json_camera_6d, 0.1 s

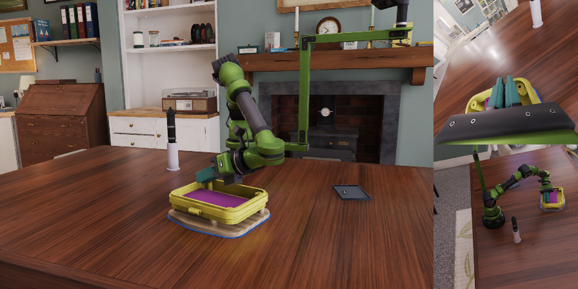R -37 86 918, -74 33 59, 66 13 74, 8. Camera 343, -2 -98 -20
{"arm": {"position": [-0.037, 0.086, 0.918], "rotation": [-0.168, -0.936, 0.308, 0.655, 0.127, 0.745], "gripper": 0.008}}

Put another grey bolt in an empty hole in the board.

{"arm": {"position": [-0.036, 0.089, 0.918], "rotation": [-0.168, -0.936, 0.308, 0.655, 0.127, 0.745], "gripper": 0.006}}
